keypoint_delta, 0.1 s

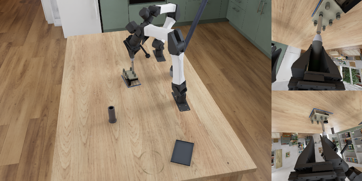R 10 864 1722, -44 67 -60, 81 1 -58, 22. L -56 875 1570, -39 80 45, -75 1 -66, 32. Camera 1064, -2 60 80, 100 4 0

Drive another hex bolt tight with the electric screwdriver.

L500500500504501503496501497
